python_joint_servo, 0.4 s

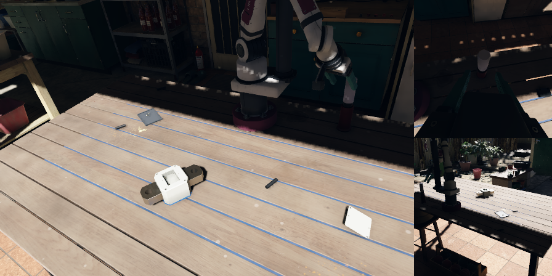R joints -61 12 127 25 72 -153, -6 302 199, -62 16 -77, 26 97 -1, 54. Camera 872 454 650, -63 -51 -59, -54 83 -14
arm.servo_j([-1.072, 0.215, 2.213, 0.445, 1.251, -2.675])
arm.gripper.move(0.054)

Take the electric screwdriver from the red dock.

arm.servo_j([-1.083, 0.226, 2.227, 0.472, 1.224, -2.680])
